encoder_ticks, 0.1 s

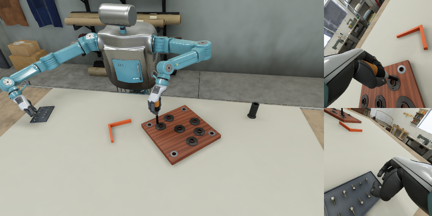R joints 83 52 -59 39 114 -81 -57, 605 -436 799, -17 26 -95, 74 67 5, 8, tips 18 31 107, 18 64 108, 7 44 74. L joints 121 65 -103 110 75 -57 30, 581 290 893, 3 8 -100, -94 35 0, 20, tips 14 -23 124, 24 -59 126, 5 -57 125. Torso joints 163. Base. Camera 1351 481 1550, -76 -16 -63, -18 98 -3
2995,2639,1376,2491,3347,1126,1397,8,18,31,107,18,64,108,7,44,74,3422,2785,875,3302,2898,1396,2384,20,14,-23,124,24,-59,126,5,-57,125,163,0,0,2048

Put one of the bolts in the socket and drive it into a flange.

2997,2638,1376,2490,3346,1126,1397,8,18,31,107,18,64,108,7,44,74,3415,2786,871,3302,2892,1401,2386,5,18,-52,115,21,-44,120,6,-46,120,163,0,0,2048
